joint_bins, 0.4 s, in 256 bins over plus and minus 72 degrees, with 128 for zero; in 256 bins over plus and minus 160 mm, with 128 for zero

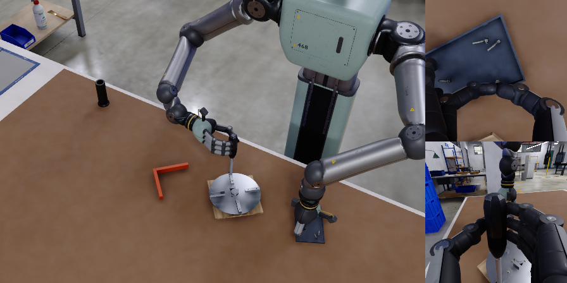R joints -4 51 -14 99 -57 45 104, 406 -164 193, 11 99 -3, 99 -11 3, 23, tips 0 -21 145, 23 20 147, 0 20 146, -23 19 147. L joints 79 28 -113 90 -63 -8 -32, 488 156 24, -4 0 -100, 100 -6 -4, 0, tips 0 9 129, 23 -84 142, 0 -6 130, -23 -84 142. Torso joints 787. Base. Camera 1499 333 1477, -61 -32 -73, -48 88 2

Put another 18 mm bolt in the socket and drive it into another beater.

128 128 128 128 128 128 128 15 128 128 128 128 128 128 128 128 128 128 128 128 129 129 128 129 127 128 129 0 128 128 128 128 128 128 128 128 128 128 128 128 128 128 128 128
